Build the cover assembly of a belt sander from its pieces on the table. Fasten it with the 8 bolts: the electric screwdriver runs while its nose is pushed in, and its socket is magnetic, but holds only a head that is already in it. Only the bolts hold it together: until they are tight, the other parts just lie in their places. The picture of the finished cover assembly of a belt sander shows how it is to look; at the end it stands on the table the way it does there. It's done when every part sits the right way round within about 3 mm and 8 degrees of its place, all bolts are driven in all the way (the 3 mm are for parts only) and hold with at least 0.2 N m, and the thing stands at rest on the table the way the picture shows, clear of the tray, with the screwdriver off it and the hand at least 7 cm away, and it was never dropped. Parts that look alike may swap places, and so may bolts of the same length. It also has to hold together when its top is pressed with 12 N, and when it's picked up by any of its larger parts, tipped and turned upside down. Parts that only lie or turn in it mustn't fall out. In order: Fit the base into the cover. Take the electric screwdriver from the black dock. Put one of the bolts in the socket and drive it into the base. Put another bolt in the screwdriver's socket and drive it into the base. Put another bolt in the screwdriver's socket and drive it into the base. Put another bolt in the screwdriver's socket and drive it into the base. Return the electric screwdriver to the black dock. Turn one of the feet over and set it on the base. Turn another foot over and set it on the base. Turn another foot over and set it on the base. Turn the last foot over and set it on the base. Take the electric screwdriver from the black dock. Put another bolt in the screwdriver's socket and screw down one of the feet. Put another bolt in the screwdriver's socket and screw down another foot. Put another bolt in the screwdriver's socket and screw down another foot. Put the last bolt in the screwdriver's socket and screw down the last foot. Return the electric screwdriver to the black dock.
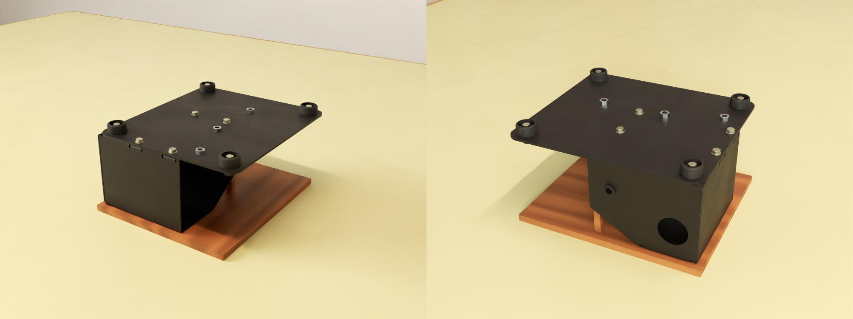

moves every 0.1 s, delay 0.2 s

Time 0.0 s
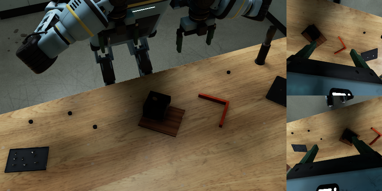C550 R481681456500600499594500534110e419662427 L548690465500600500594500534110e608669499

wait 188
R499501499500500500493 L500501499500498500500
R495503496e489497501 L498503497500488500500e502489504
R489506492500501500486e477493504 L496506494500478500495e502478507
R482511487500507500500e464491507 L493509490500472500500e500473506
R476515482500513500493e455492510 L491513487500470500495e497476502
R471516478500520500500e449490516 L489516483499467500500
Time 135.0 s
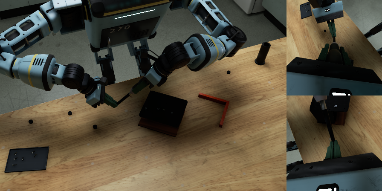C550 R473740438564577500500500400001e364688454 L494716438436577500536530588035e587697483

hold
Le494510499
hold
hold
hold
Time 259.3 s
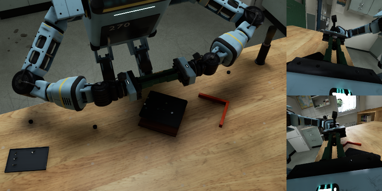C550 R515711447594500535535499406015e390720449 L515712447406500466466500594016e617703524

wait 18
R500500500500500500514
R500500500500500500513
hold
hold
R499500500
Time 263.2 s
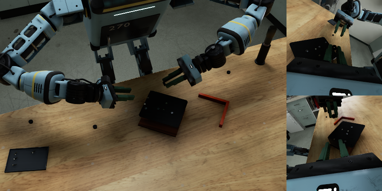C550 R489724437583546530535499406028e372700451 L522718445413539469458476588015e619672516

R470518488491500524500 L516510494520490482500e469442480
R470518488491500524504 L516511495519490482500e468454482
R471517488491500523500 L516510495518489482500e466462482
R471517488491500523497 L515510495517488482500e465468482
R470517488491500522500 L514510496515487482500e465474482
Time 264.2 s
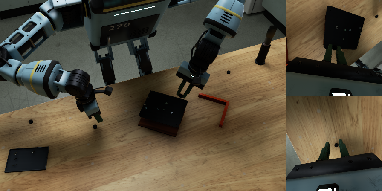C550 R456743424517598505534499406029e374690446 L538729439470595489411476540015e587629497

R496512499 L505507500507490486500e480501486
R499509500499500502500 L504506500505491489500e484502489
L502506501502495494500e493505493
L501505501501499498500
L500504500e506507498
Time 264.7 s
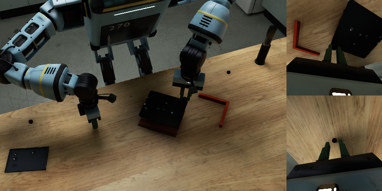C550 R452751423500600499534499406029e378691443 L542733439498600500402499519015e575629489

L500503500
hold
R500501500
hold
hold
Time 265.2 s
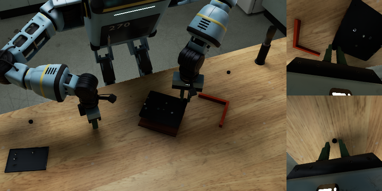C550 R452751423500600499534499406029e378691443 L542735439500600501402500518015e576631488

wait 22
L500501500
L499502499e504505499
L499503499
L499504499e506508498
L499504499
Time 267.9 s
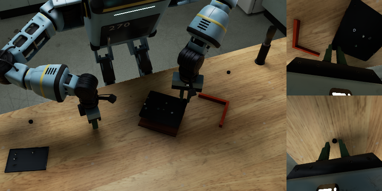C550 R452751423500600499534499406029e378691443 L542735439500600500402500518015e577632488

L500503499e506507499
L500503500
L500500500
hold
hold
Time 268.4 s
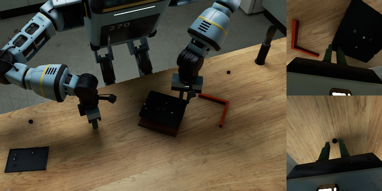C550 R452751423500600499534499406029e378691443 L542737438500600501402500518015e579636487

hold
hold
hold
hold
hold
hold
L500501500e503503500
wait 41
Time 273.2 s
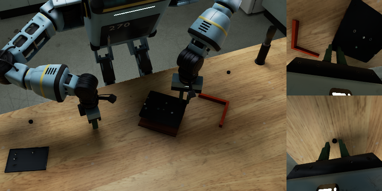C550 R452751423500600499534499406029e378691443 L542737438500600500402500518015e580636487

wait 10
R500502499
R500504499
R500506499
R501506499501500500500
R501506499
R500505500
R500505500
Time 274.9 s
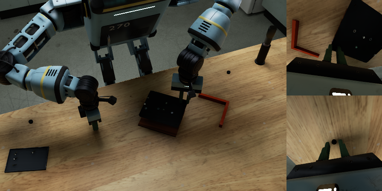C550 R452753422500600499534499406029e378692443 L542737438500600500402500518015e580636487

R500505500
R500506500
R500506500
R500505500
R500500500 L500500500
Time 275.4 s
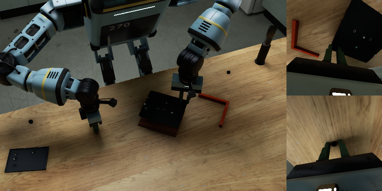C550 R452756422500600500534500406029e379693443 L542737438500600500402500518015e580636487

hold
hold
hold
hold
hold
hold
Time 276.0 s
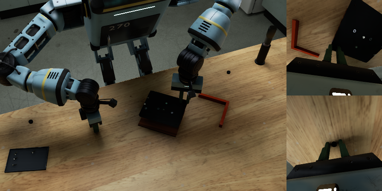C550 R452756422500600499534500406029e379693443 L542737438500600501402500518015e580636487

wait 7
R500498500
R500497500
R500497499
hold
R500500500
hold
R500500500500500500480
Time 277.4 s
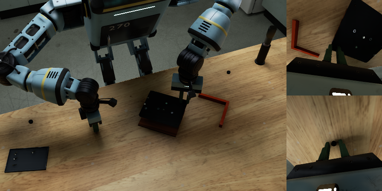C550 R452755422500600499534500406029e378693443 L542737438500600500402500518015e580636487

R500500500
hold
hold
hold
R500500500500500500493
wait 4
R500499500
R499496500
R499488500
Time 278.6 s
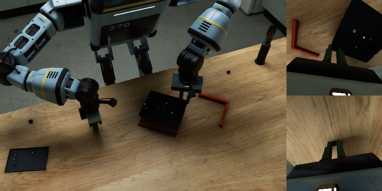C550 R452755422500600499534500406016e378693443 L542737438500600501402500518015e580636487

R500477500
R501471500
R501471500
R500478500
R500490500
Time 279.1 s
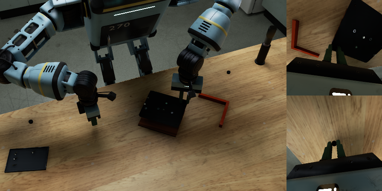C550 R452745422500600499534499406016e378690443 L542737438500600500402500518015e580636487

hold
hold
hold
hold
hold
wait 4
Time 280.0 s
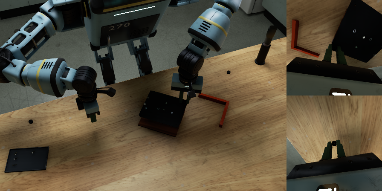C550 R452741422500600499534500406016e378688442 L542737438500600500402500518015e580636487

hold
hold
hold
hold
hold
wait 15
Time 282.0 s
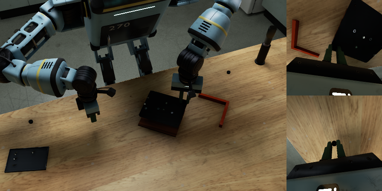C550 R452741422500600499534500406016e378688442 L542737438500600500402500518015e580636487

hold
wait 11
L500500500500500500514
L500500500500500500508
hold
R502499501 L500497500
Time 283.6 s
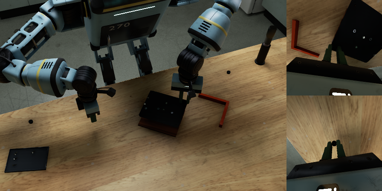C550 R452741422500600499534500406016e378688442 L542737438500600500402500518024e580636487

R505497502 L500493500500500500503e505500503
R510495504 L500488500e509502505
R513494506501500498500 L500484500e512502506
R518492508503500493500 L500485500e510502505
R523490510504500488500 L500488500
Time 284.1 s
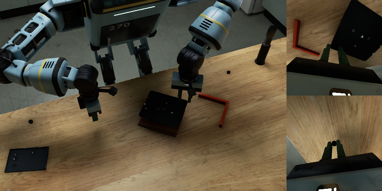C550 R454740423500600499534500406016e380688441 L542734438500600500402500518026e582636489

R527490512506500484500 L499488500499502503500e513505507
R530487512507500482500 L498482499497505507500e524510512
R531486513508500480500 L498478500495508510500e531514516
R532485513508500479500 L497473499494510513500
R531486512509500478500 L496470498492511516500
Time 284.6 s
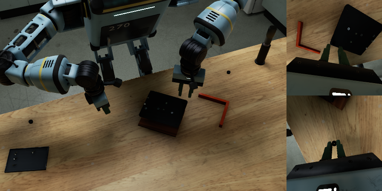C550 R466735428519598507534499406016e380689441 L541726438497600499402497520026e590639492

R531485512509500477500 L495466497490512517500
R530484513509500476500 L495464498489513517500
R530484514509500476500e497512505 L495464499488513518500
R530484513509500476500 L494465502486513519500
R530483513509500477500 L492467508485513518500e522517526
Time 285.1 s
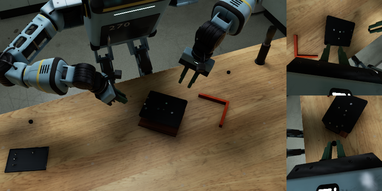C550 R485726435560577522534500406016e378694444 L539708437465593487414474544026e605644504

R530482512509500477500 L489473516483512518500
R529483513509500478500 L486483524482511518500
R528486512508500479500 L487497525482510518500
R526488511508500479500 L488509523481510518503
R522491508507500481500 L490519517481509517500
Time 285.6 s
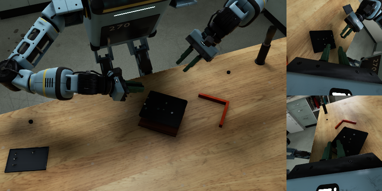C550 R502717442586540532535500406016e381705446 L534692444432569475439466571026e618656519

R519493506507500483500 L493525510481507516496
R514495505505500487500 L495527504481505515500
R510498504503501491500 L496527500482504514500e499544510
R506499503502501495500 L493526497482503513500
L487522495482502512500
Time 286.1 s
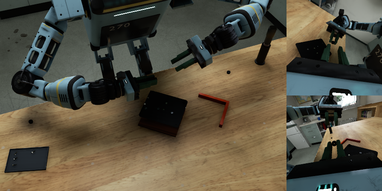C550 R513712446594506535535499406016e389722451 L529702452411534468460479589025e625681531

L483516494484501511500
R500500500 L482507493487501509500
L484502494492500506503
L487500496
L492500497499500500496
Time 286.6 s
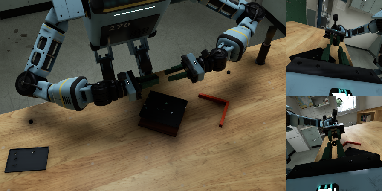C550 R515712447594501534534499406016e391725452 L522711449406503466466498594025e619705531

L496500499
hold
hold
hold
hold
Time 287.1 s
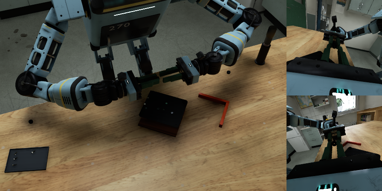C550 R515712447594501534534499406016e391725452 L518711448406500466466500594024e617708528

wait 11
L499500500500500500503
L497500499
L495501498500500500495
L495501498
L495500498
L495500498
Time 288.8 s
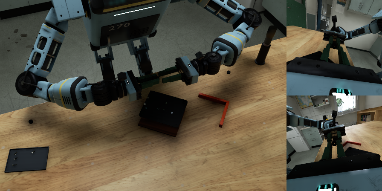C550 R515712447594501534534499406016e391725452 L517712448406501466466500594025e616708527

L495501498
L495500498
L500500500
hold
hold
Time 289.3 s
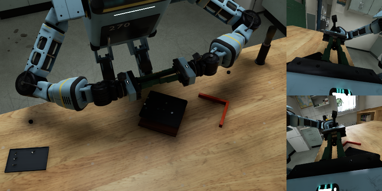C550 R514712447594501534534499406016e391725452 L515712447406501466466500594022e615709525

hold
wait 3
L500500500500500500487
hold
hold
hold
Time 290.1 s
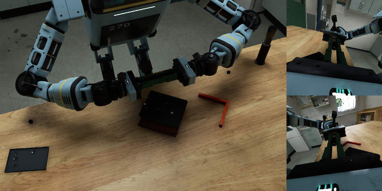C550 R515712447594501534534499406016e391725452 L515712447406501466466500594016e616709526

L500500500500500500494
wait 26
R500500500500500500515
R500500500500500500512
hold
hold
hold
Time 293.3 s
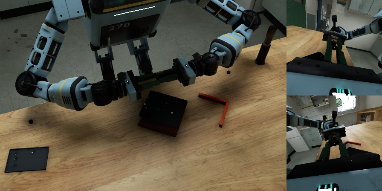C550 R515712447594501534534499406028e391725452 L515712447406501466466500594015e616709526

R496500498
R491500497
R484499494 L501500501
R479499491 L504500501
R478501493 L504500500
R480503495 L503501497
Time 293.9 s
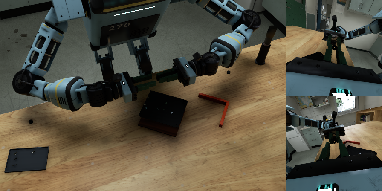C550 R509712445594501534534499406028e388724453 L515712447406501466466500594015e616709526

R474507496499500503500 L502503494501500497500
R463511494497500508500 L501504492503500493500
R455514493495500513500 L501505490505500489500
R451516492494499516504 L503507488506500485500
R449517491493499519500 L505508485507500482500
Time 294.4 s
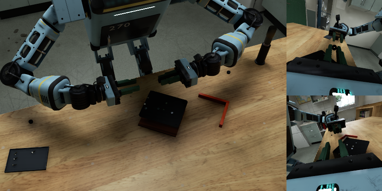C550 R496715442594507533534499406028e376719459 L517713445406506466466500594015e616706524

R448517491492500520497 L506509483508500480500
R447517491492500521500 L506510482508501479500
R445517491492500522500 L507510480508500478500
R445517491491500523500 L508510479509500477500e482448469
R445517491491499523500 L509510480509500477500
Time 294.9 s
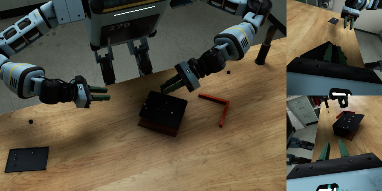C550 R464725438583547530534500406029e358697466 L519718435415544470467500594015e616682511

R445516490491499523500 L509510480509500477500
R445516490491500524500 L510509480509500476500
R444516490492500524500 L510508480508500477500
R443515489492500523500 L509508481508500477500e461472473
R443514489491500522500 L509509481508500478500
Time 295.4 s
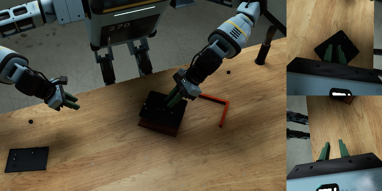C550 R437733433557580520534499406029e350676474 L523723425440577479467499594015e603659495

R444513489492500521500e497479512 L509508482508499479500
R445512490492500520500 L509509484507499480500
R445512490493500519500 L508509486507500480500
R450515495494500516500 L507510490507500482500
R457520500495500514504 L505511493506500484500
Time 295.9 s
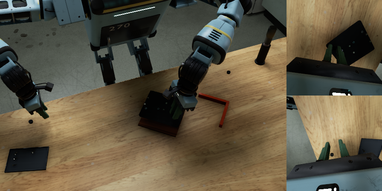C550 R402741428517598506534500406029e348663481 L529728414480598493466500594015e581650482

R471520506496500509500 L503510496504500489500
R486518509498500504497e499497503 L501508498
R495511507 L501507500
R499505503 L501506500
L500505501
